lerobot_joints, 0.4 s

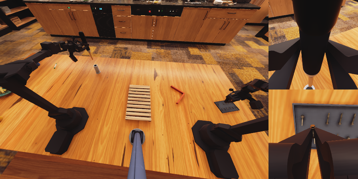R joints -36 0 124 0 57 123, 307 -649 58, -1 1 -100, 35 -94 -1, 2. L joints -15 1 102 78 44 89, 573 461 292, 81 -49 -31, -51 -86 1, 29. Camera -87 8 659, 58 6 -81, 11 -99 0
{"right_j1.pos": -36.0, "right_j2.pos": -0.3, "right_j3.pos": 124.1, "right_j4.pos": 0.2, "right_j5.pos": 56.9, "right_j6.pos": 123.5, "right_grip.pos": 3, "left_j1.pos": -14.8, "left_j2.pos": 1.4, "left_j3.pos": 102.3, "left_j4.pos": 78.4, "left_j5.pos": 44.2, "left_j6.pos": 88.9, "left_grip.pos": 45}

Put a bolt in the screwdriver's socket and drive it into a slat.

{"right_j1.pos": -33.4, "right_j2.pos": -3.7, "right_j3.pos": 123.1, "right_j4.pos": 4.7, "right_j5.pos": 61.7, "right_j6.pos": 118.6, "right_grip.pos": 0, "left_j1.pos": -10.7, "left_j2.pos": 1.7, "left_j3.pos": 98.7, "left_j4.pos": 75.5, "left_j5.pos": 44.8, "left_j6.pos": 92.8, "left_grip.pos": 37}
